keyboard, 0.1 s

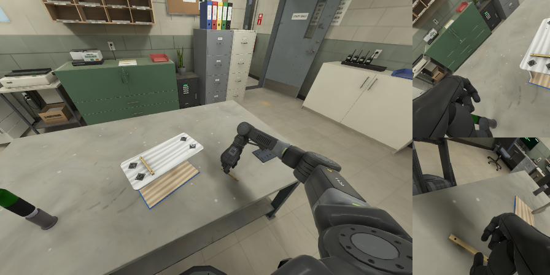R 137 581 446, 0 100 0, -70 -1 -71, 12, tips 18 28 107, 18 66 108, 6 44 74, -10 40 66, -21 39 59. L -423 225 147, -1 100 0, 22 0 -98, 17, tips 17 -25 107, 17 -69 108, 6 -43 74, -10 -41 66, -21 -39 59. Base. Head -24 36. Camera 1377, 1 63 77, 100 -2 0

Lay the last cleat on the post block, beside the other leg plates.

R> f2 s1 L> x1
